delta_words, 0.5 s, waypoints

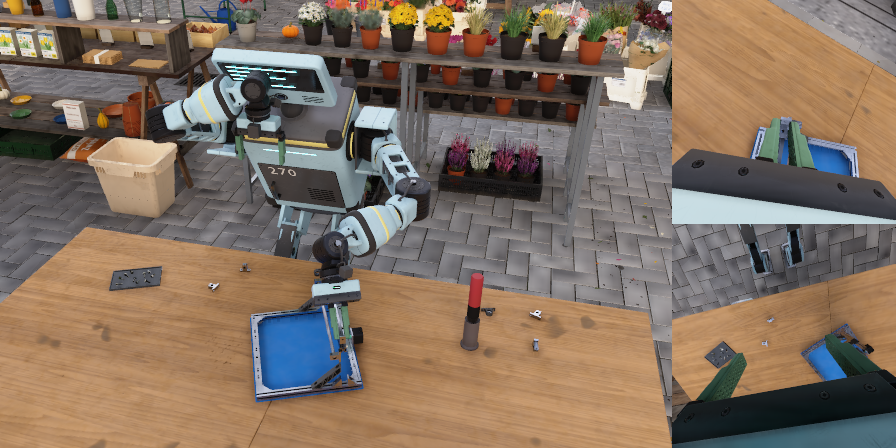R -221 807 1658, -1 100 1, 96 1 -27, 110. L -4 1037 1180, 12 70 -70, -99 0 -16, 13. Base. Camera 1190, -1 53 85, 100 2 0

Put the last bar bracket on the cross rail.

L right 2 down 8 near 1 close 13
